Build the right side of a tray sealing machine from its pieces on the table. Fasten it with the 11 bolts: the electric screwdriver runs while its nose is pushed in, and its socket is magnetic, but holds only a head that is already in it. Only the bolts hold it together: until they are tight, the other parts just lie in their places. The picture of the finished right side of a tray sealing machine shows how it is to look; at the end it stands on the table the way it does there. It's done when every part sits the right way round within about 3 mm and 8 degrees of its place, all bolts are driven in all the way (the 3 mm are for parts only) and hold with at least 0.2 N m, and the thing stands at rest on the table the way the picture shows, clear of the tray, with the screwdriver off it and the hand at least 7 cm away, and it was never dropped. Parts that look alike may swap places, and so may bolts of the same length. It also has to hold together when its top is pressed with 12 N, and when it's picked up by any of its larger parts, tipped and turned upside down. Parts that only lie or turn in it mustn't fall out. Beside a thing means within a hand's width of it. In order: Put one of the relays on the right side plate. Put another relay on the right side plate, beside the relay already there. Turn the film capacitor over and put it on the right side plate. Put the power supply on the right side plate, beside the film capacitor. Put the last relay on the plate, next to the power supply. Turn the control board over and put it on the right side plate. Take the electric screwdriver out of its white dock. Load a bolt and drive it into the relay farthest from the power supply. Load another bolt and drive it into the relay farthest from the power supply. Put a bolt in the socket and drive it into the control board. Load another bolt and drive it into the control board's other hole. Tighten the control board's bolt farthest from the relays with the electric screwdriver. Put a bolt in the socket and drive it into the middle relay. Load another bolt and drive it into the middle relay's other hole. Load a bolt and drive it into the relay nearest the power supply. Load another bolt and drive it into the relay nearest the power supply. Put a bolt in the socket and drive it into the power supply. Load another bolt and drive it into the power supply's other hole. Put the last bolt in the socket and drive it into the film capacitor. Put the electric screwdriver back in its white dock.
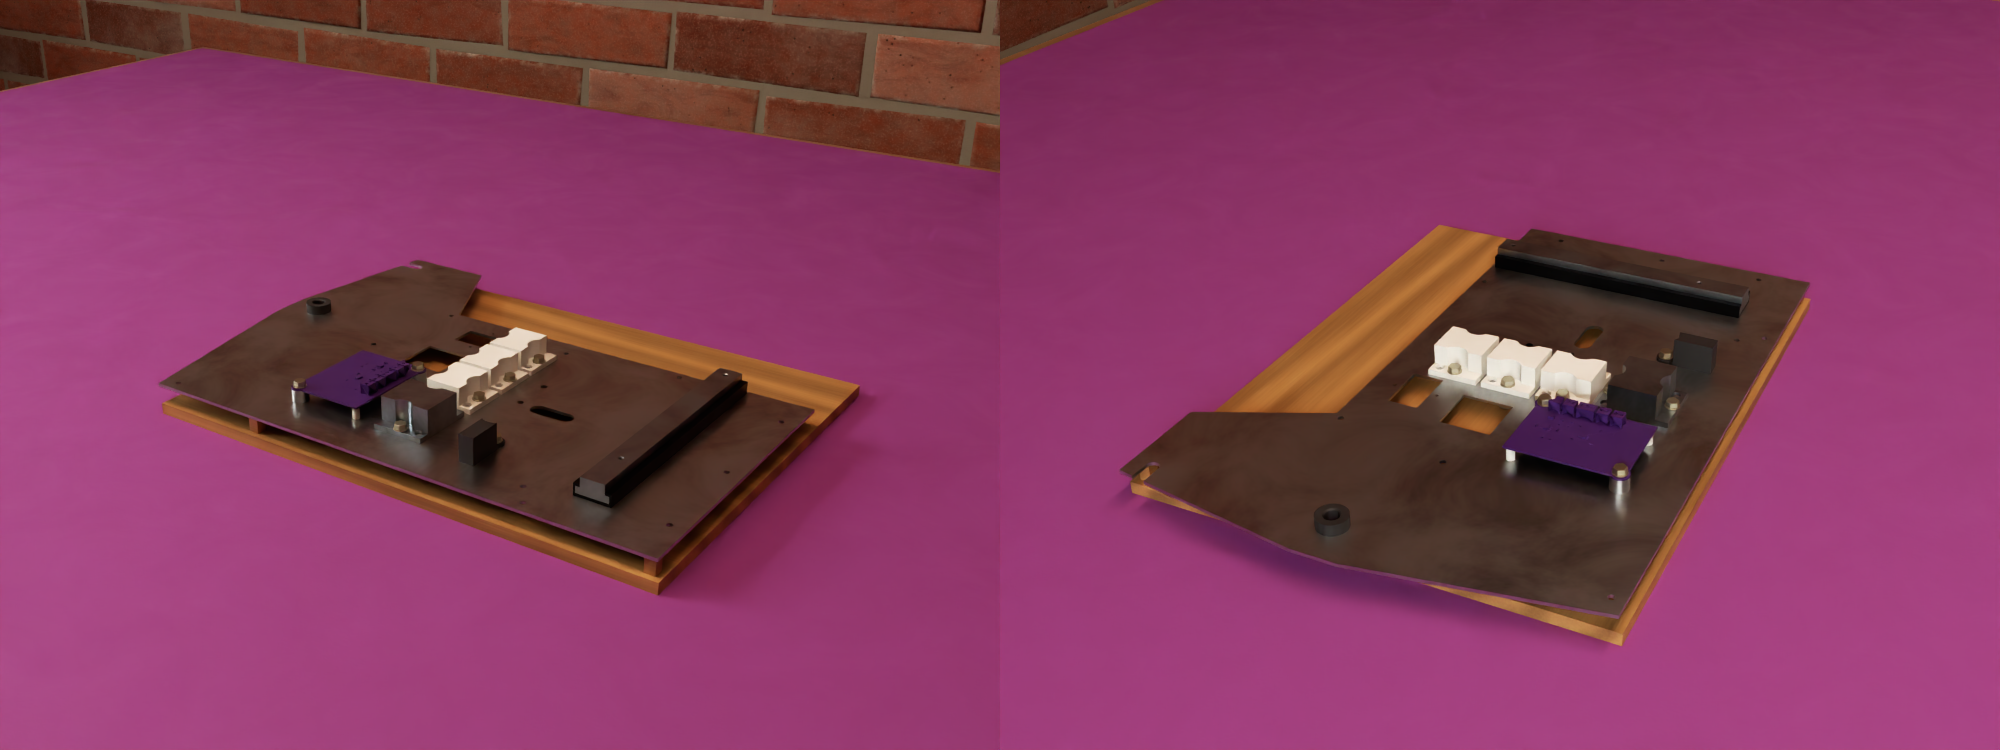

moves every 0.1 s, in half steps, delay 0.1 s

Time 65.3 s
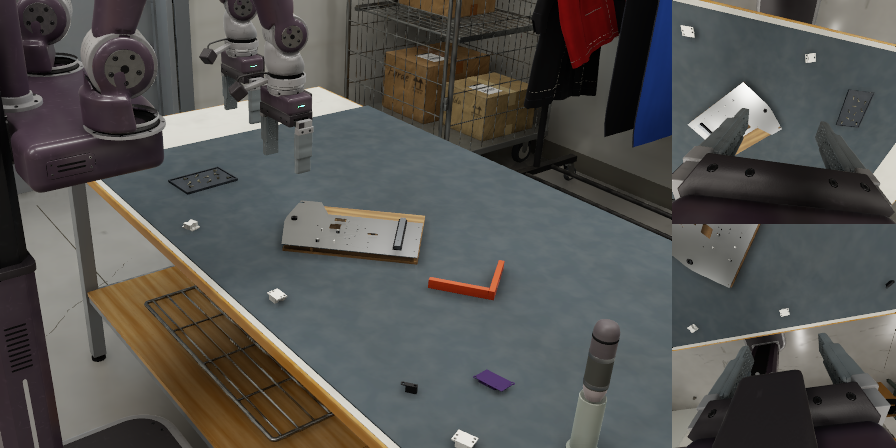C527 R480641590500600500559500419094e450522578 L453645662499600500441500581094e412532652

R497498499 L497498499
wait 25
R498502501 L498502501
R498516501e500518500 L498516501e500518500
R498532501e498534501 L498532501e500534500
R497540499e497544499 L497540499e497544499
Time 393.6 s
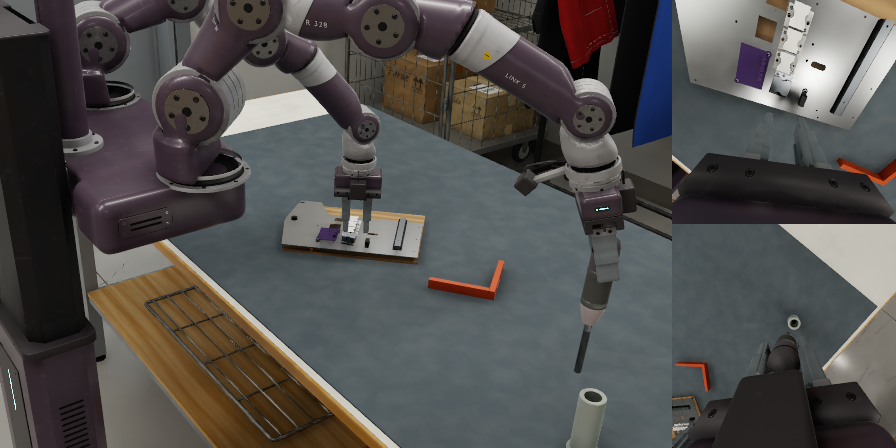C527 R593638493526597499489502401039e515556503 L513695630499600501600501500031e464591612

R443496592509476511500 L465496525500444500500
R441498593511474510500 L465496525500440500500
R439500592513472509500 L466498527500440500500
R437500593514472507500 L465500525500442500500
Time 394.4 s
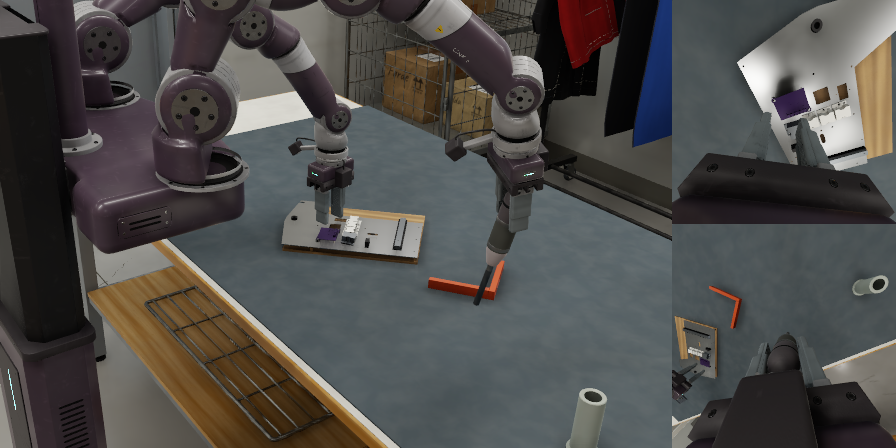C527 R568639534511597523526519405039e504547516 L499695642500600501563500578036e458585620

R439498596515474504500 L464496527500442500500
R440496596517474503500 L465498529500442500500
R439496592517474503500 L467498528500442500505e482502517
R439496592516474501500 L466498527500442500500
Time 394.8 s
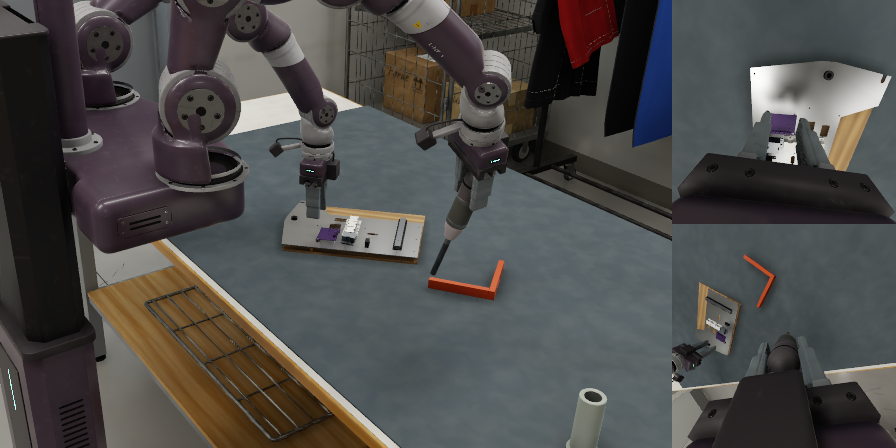C527 R554640557501593536545531416039e498545524 L491695649500600500516500599040e453583625

R439498592518474501500 L464498527500440500500
R442496590520476500500 L466498527498440501500
R444498589518478501500 L468498526500442500500
R451496580516478501500 L468496526500444500500
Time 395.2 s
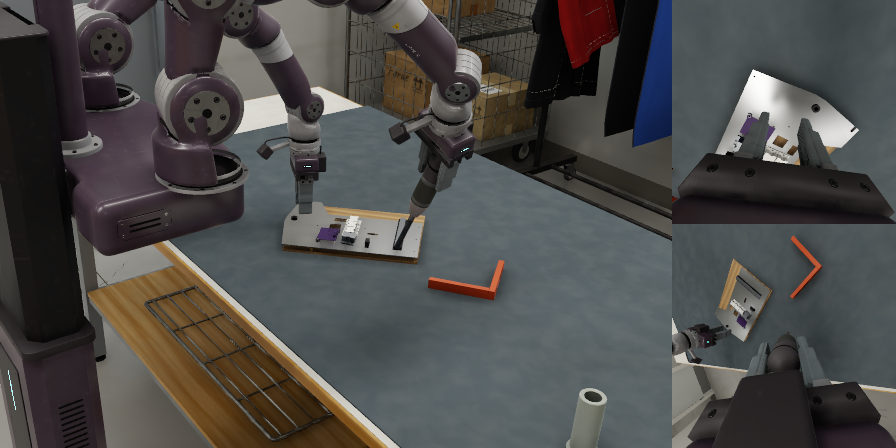C527 R543640575495589546557540428039e495546528 L485694654500600500476500597041e450582628

R458496568515482500500 L468498521500446500500
R470496549513488499500 L471498518500452500503
R478496530508492498500 L477498517500462500500
R489496514504496500500 L483498512501474502496
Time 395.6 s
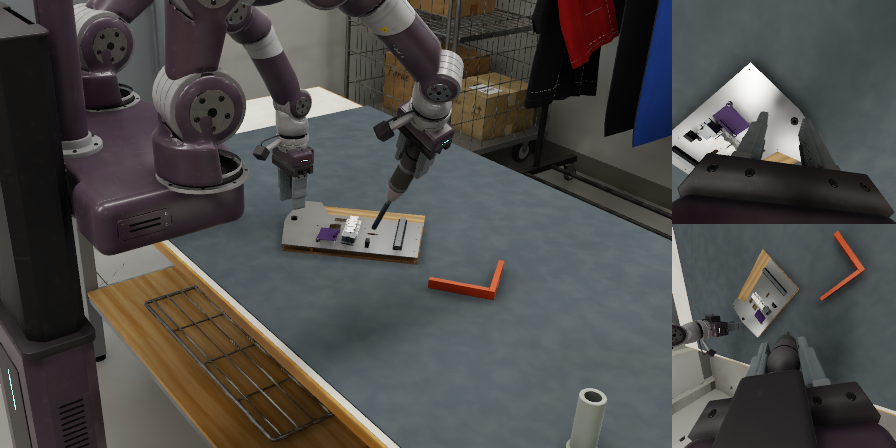C527 R535640588490585552566545440039e493548533 L478694659500600500441500581044e447581631

R495496504 L489498505501482502500
L494498501500490500500
hold
hold
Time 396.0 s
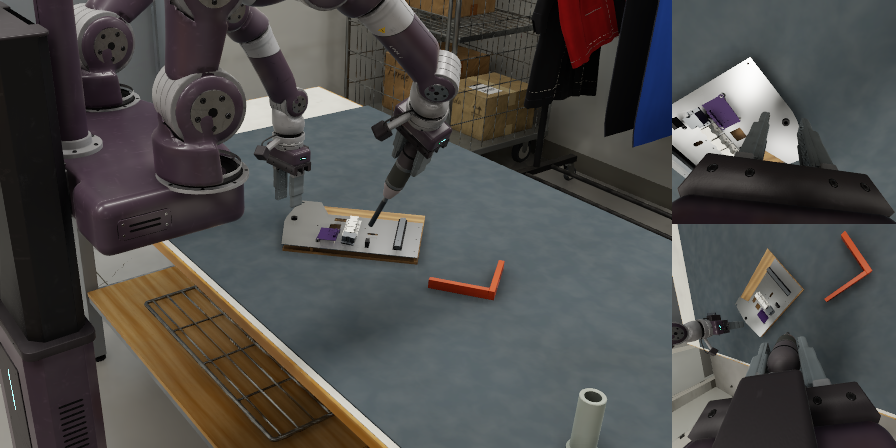C527 R534640590489584553566546441039e493548534 L477694660499600500432500573040e446581632

hold
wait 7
B500503500
B500512500
B500523500
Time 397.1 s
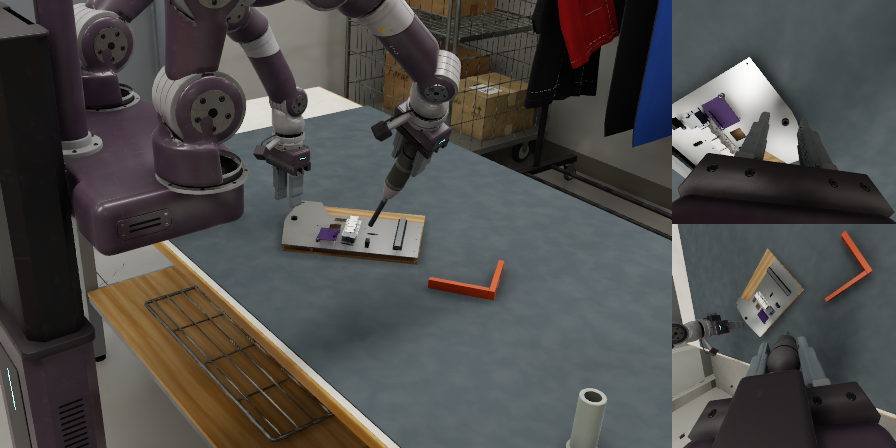C527 R534640590489584553566546441039e493548534 L476694661499600500432500574040e445581633

B501533500
B501542500
B500550500
B500557500
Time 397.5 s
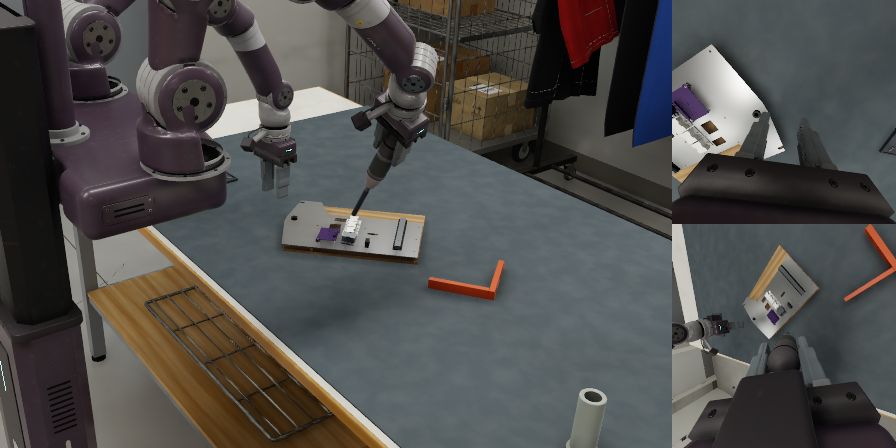C527 R523640606489584553566546441039e481548550 L465694677499600500432500574040e434581649

B501562500
B501565500
B501566500
B501565500
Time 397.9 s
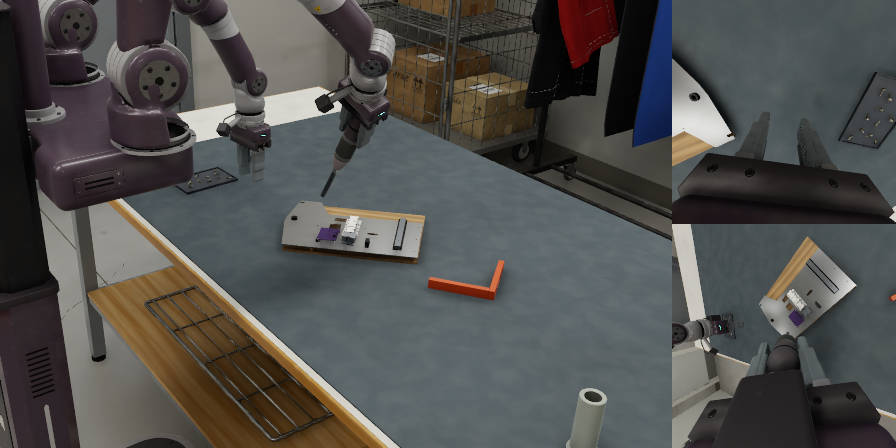C527 R506640629489584553566546441039e465548573 L449694699499600500432500574040e418581671

B501563500
B501560500
B500554500
B500546500
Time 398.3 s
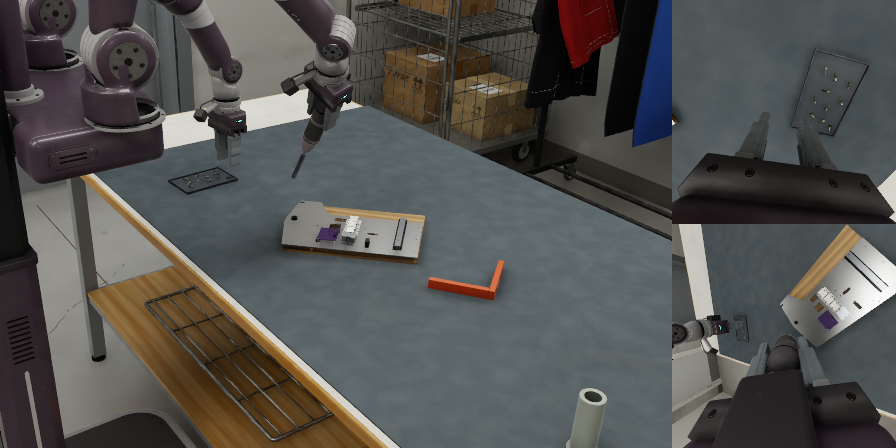C527 R491640651489584553566546441039e450548594 L433694721500600499432500574040e403581693

B501538500
B501528500
B500517500
B500507500
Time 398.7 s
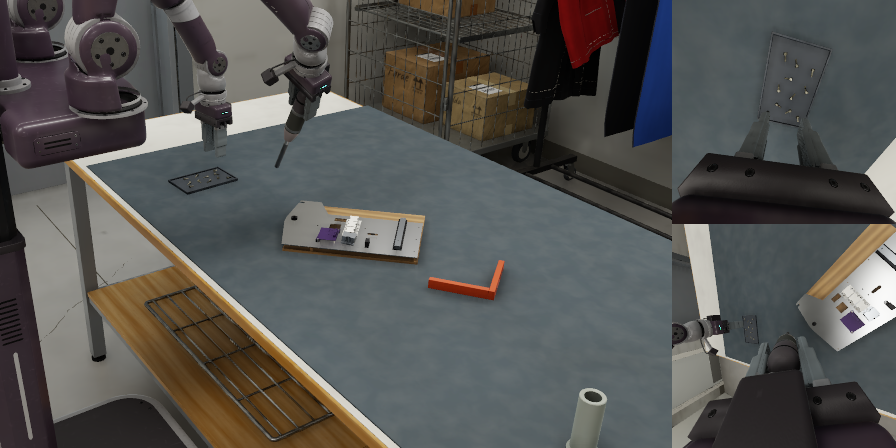C527 R484640661489584553566546441039e443548603 L426695731500600499432500574040e396581702

hold
hold
hold
L496500502
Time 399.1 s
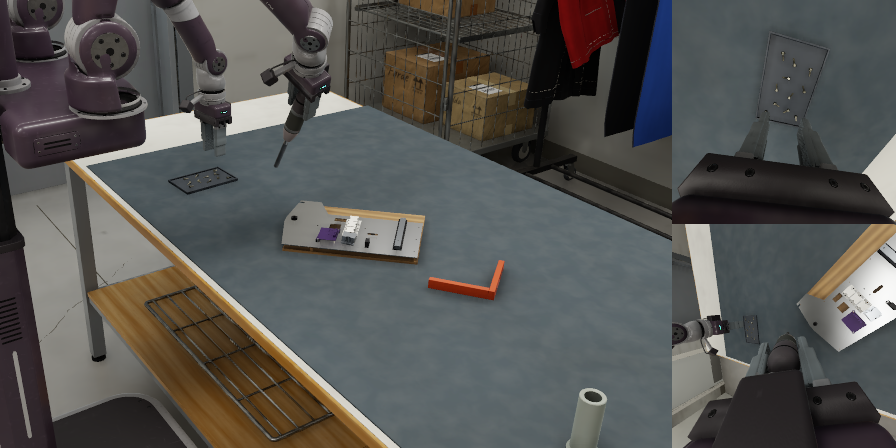C527 R484640660489584553566546441039e442548605 L426694731499600500432500574040e395581704

hold
hold
hold
hold
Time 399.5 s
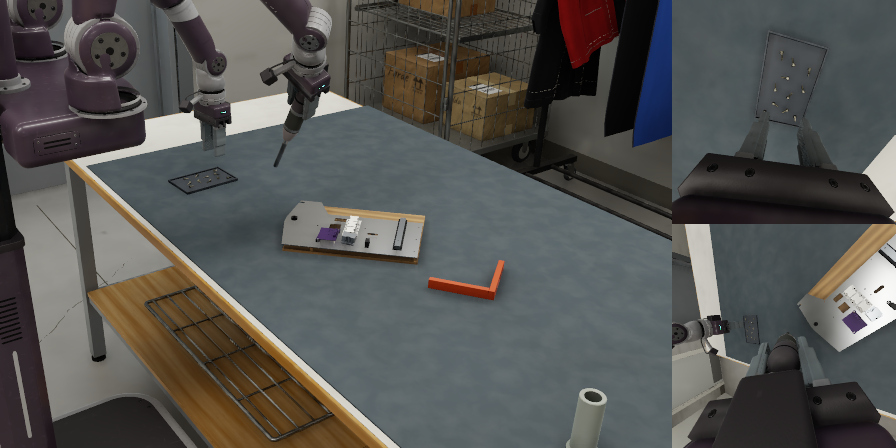C527 R483640661489584553566546441039e442548605 L426694732499600500432500574040e395581704

hold
hold
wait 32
L497498499500500500503
L497498497500506500500
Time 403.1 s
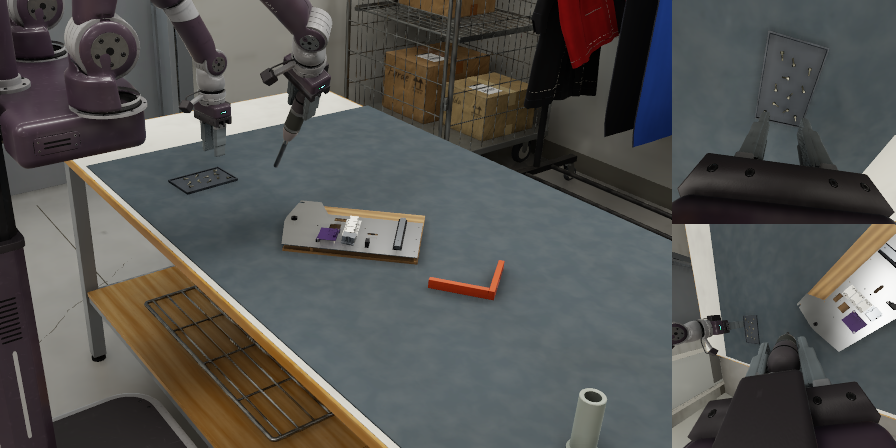C527 R483640661489584553566546441039e442548605 L426694731499600500432500574040e395581704

L497498495500516500496
L497500493499528498500
L495500489499540498497
L492500488499550498500
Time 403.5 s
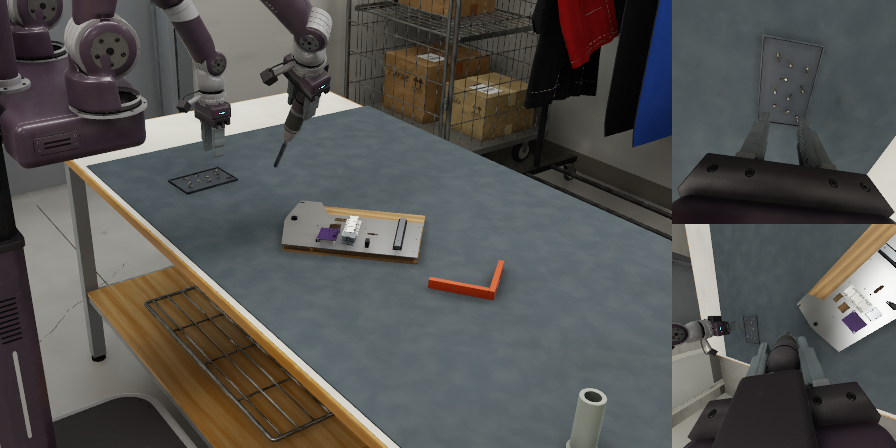C527 R484640661489584553566546441039e442548605 L426695731500600499442500581039e395581703

L492500486499556498500
L491500484499558498500
L491500484497560499496
L492502486497560499500
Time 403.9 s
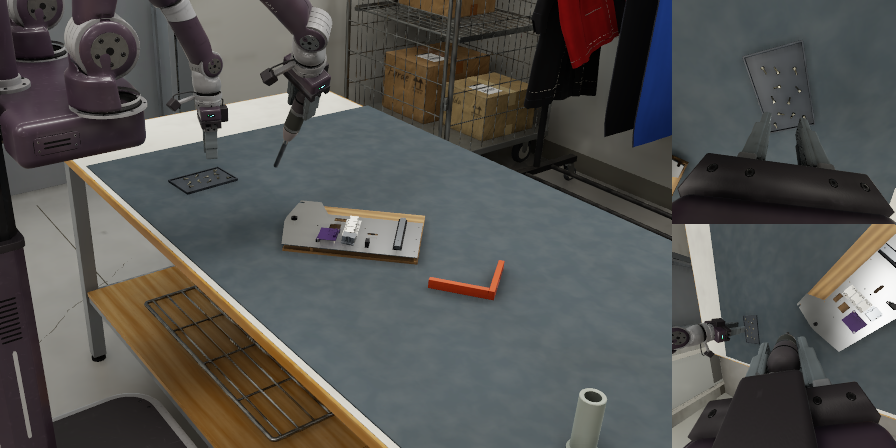C527 R483640661489584553566546441039e442548605 L424695727501600498485502599032e394580703

L492502488499558498500
L493500485501558497500
L492500484499558498496
L491500484499558498500
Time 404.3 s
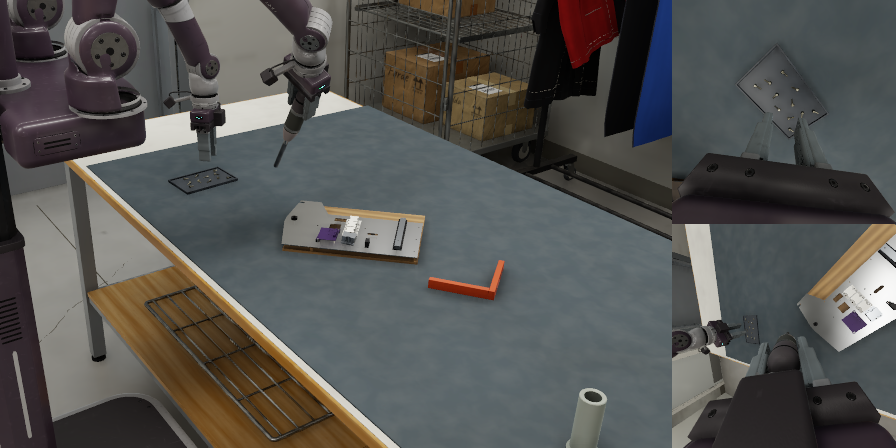C527 R484640661489584553566546441039e442548605 L423696725501600497530503595028e394579702

L492500486499558498500
L492500486498558496500
L490500487498558496496
L490502487500556496500
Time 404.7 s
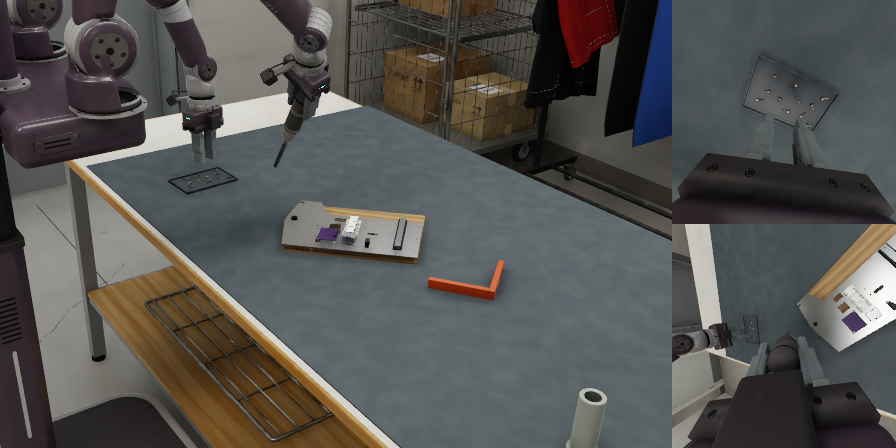C527 R484640661489584553566546441039e442548605 L421696722501600495568503573024e393579701

L491506484501554497500e493508490
L492520484501544497500
L494538487499530498500
L494540492499516498500
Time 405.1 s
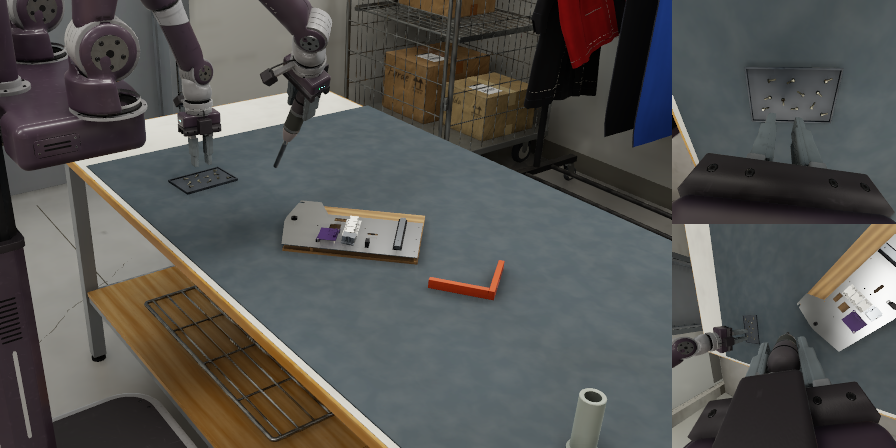C527 R483640661489584553566546441039e442549604 L420700719502600495590501544024e393583700

L495530494
L496516495
hold
hold
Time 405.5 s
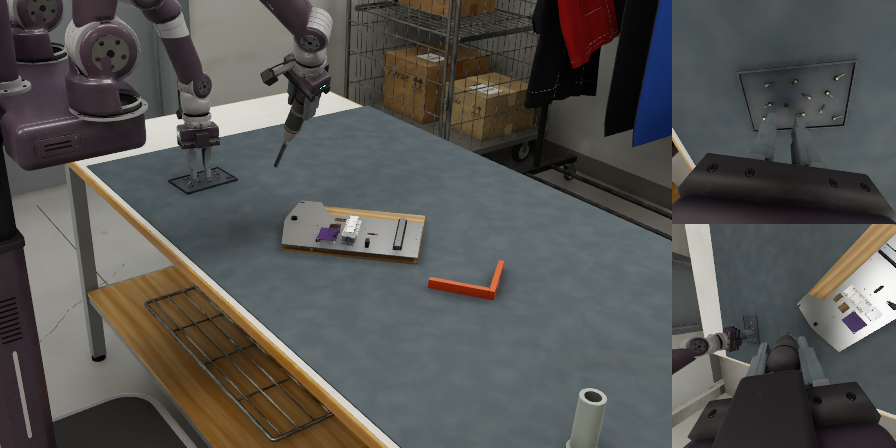C527 R484640661489584553566546441039e442549605 L419706718502600494592501540024e393587700

hold
hold
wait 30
L497498499500500500491
L500500500497492497500
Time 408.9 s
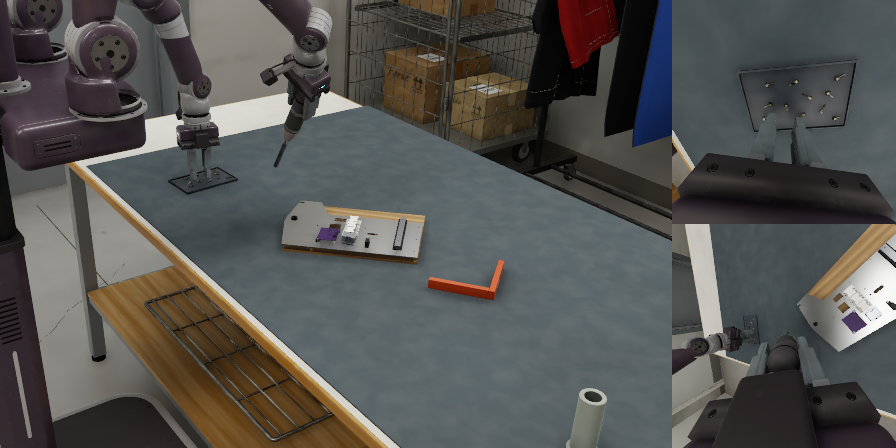C527 R483640661489584553566546441039e442549605 L419706718502600494592501540024e393587700

L501504502493484494494
L502508504490480493500
L500508504490480493500
L499506503490480493500
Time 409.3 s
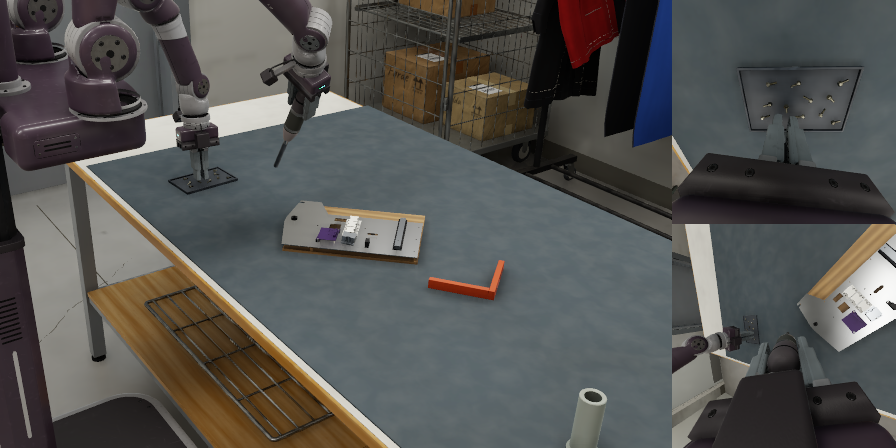C527 R483640661489584553566546441039e442549604 L419707718506599490587500549008e392588702

L499506498489480494500
L501506497492486497500
L501508497497494499500
L499506498
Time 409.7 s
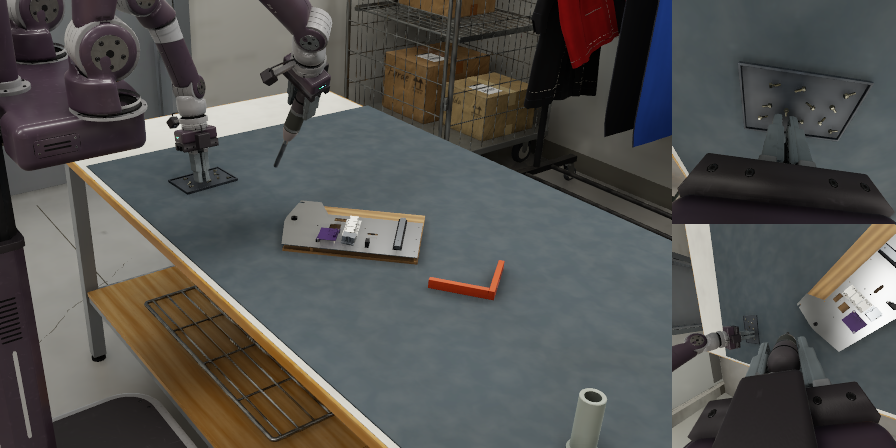C527 R483640661489584553566546441039e442549604 L420709718511598484580501560008e390591704

hold
hold
L497498499500500500503
L497498499500500500503
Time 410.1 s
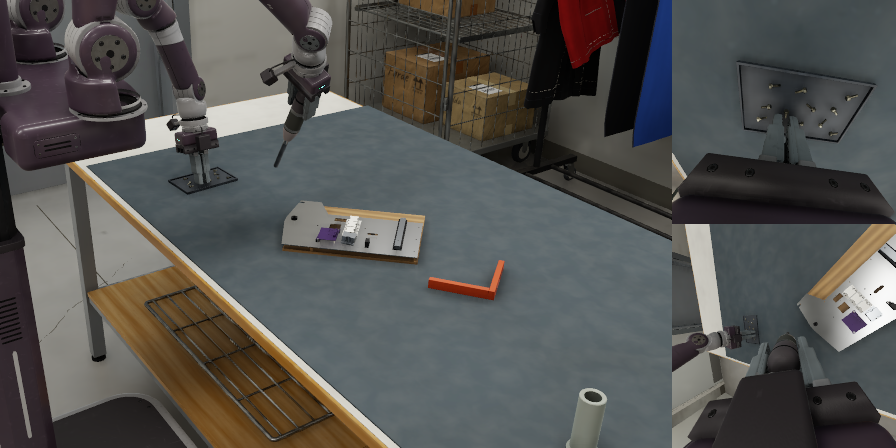C527 R483640661489584553566546441039e442549605 L420710718511598484579501561008e390592704

L497498499500500500496
hold
hold
L495500504503500501500
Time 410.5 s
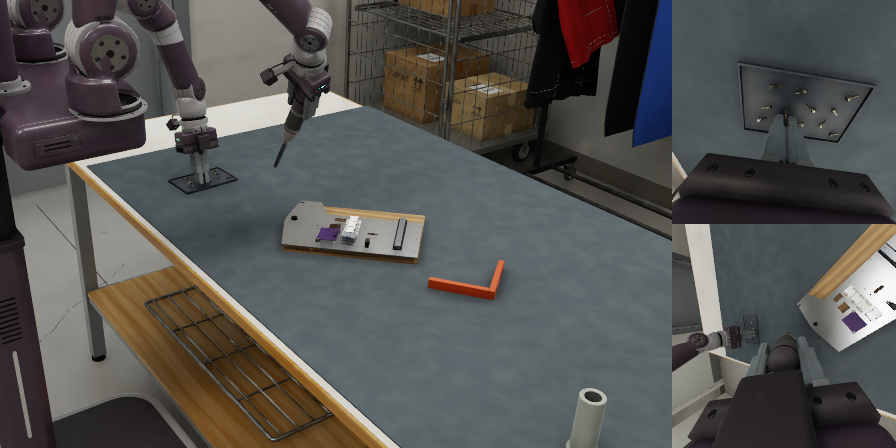C527 R483640661489584553566546441039e442549605 L420710718511598484579501561005e390592704

L493500508505500502500
L493500508505500502500
L492500506506500504500
L493500508506500504500
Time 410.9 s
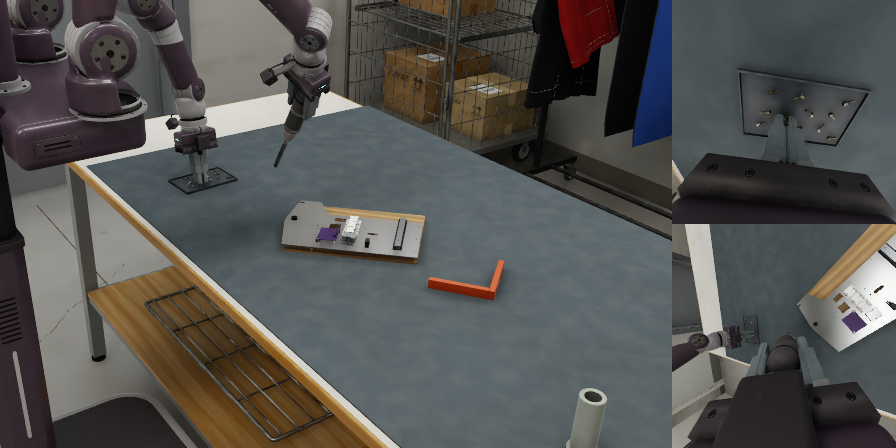C527 R483640661489584553566546441039e442549605 L418710720509599488579501561005e390592704

L494498507504500505500
L494498505504500505500
L493500503506500504500
L494498505506500504500
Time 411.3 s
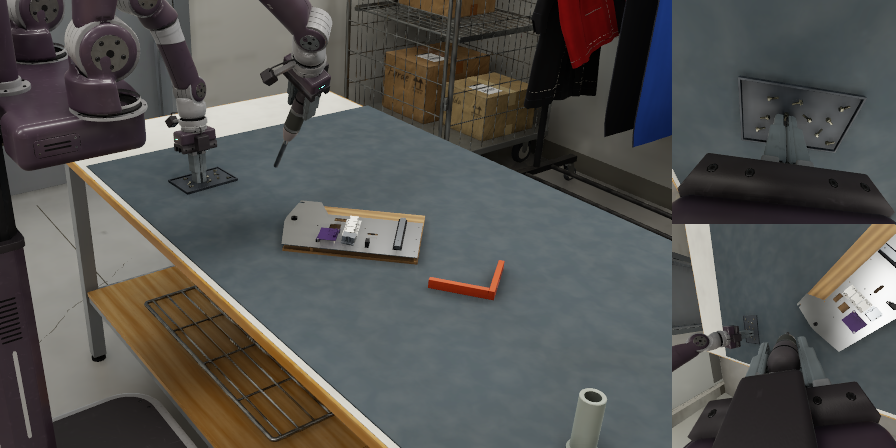C527 R484640661489584553566546441039e442549605 L417710722506599491579501561005e391591704

L494498505503500503500
L494500505503500503500
L495502504506500504500
L498504501
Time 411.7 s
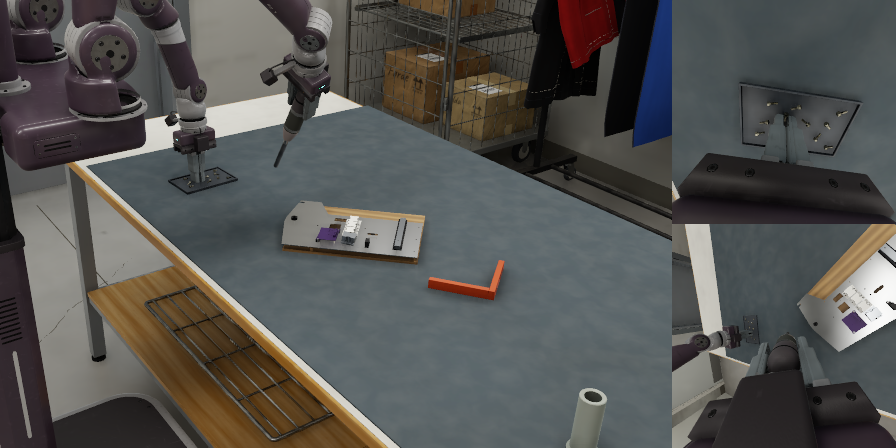C527 R483640661489584553566546441039e442549605 L416711723503600495579501561005e392591704

L499498498500500500500
L497498499
hold
hold
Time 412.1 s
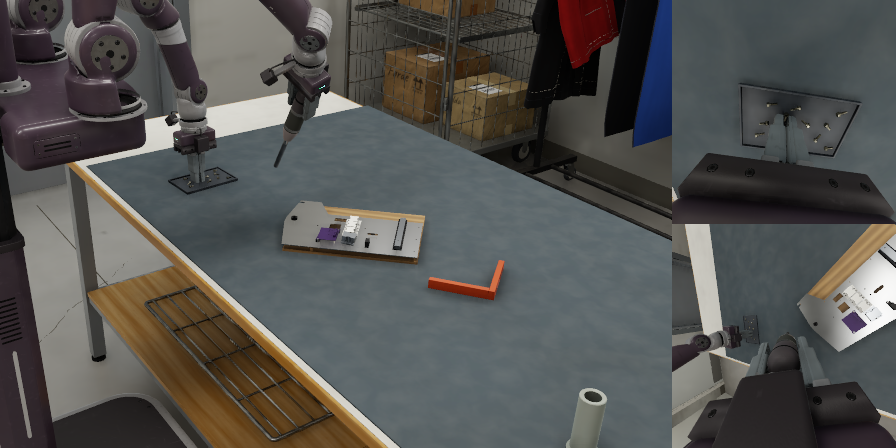C527 R484640661489584553566546441039e442549605 L416711723503600495579501561005e392591704

hold
hold
L499498498500500500495
hold
L498498501
